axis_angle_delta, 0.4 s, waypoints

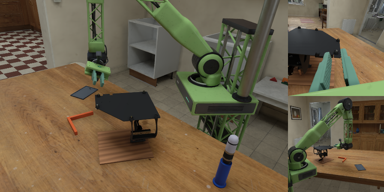R 610 191 232, -11 98 -15, 92 16 37, 22. Base. Camera 520 1033 643, -11 -87 -48, -99 10 5

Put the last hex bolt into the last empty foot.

position: 0.3 -3.4 -1.3; rotation: 0.01 -0.70 0.72 17.0; gripper: 0.8
